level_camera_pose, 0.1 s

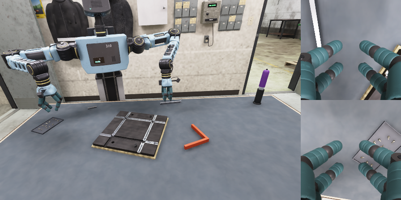R -549 405 744, 0 100 0, -97 1 -26, 22, tips 19 -19 131, 19 19 131, -19 19 131, -19 -19 131. L 87 476 936, 2 98 -21, 12 -21 -97, 22, tips 19 19 131, 19 -19 131, -19 -20 131, -19 19 131. Base. Camera 548, -2 46 89, 100 5 0
R363601436500600500403501474022t500500500i500500500m500500500r500500500 L522619484502598479512479403022t500500500i500500500m500500500r500500500 B500500500

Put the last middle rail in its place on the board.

R363601436500600500403500474022r500499500 L527622494502597477511477403022i500499500m500499500
